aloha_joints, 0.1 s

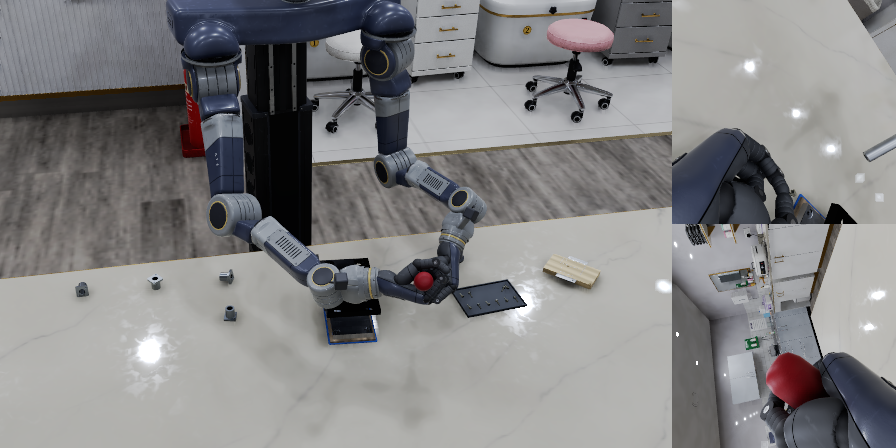R joints 4 45 -32 45 133 -46 30, 664 65 299, -1 80 60, 81 36 -47, 0, tips 35 62 104, 20 35 71, 6 36 69, -9 32 63, -22 31 60. L joints 35 11 -29 87 52 -70 49, 510 96 91, 4 -96 -29, -76 -22 62, 0, tips 18 -40 106, 19 -52 108, 7 -45 63, -10 -43 56, -22 -42 51. Torso joints 592. Base. Camera 1615 -572 1149, -75 33 -57, 38 92 2
[0.618, 0.195, -0.510, 1.521, 0.905, -1.216, 0.863, 0.00, 0.018, -0.040, 0.106, 0.019, -0.052, 0.108, 0.007, -0.045, 0.063, -0.010, -0.043, 0.056, -0.022, -0.042, 0.051, 0.067, 0.782, -0.554, 0.778, 2.316, -0.801, 0.520, 0.00, 0.035, 0.062, 0.104, 0.020, 0.035, 0.071, 0.006, 0.036, 0.069, -0.009, 0.032, 0.063, -0.022, 0.031, 0.060, 0.592, 0.000, 0.000, 0.000]

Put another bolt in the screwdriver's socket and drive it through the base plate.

[0.598, 0.178, -0.524, 1.582, 0.805, -1.172, 0.939, 0.00, 0.021, -0.056, 0.096, 0.023, -0.036, 0.096, 0.007, -0.045, 0.063, -0.011, -0.043, 0.056, -0.022, -0.042, 0.051, 0.087, 0.706, -0.602, 0.901, 2.239, -0.667, 0.566, 0.00, 0.034, 0.064, 0.103, 0.021, 0.046, 0.057, 0.006, 0.044, 0.059, -0.010, 0.041, 0.055, -0.021, 0.039, 0.048, 0.593, 0.000, 0.000, 0.000]
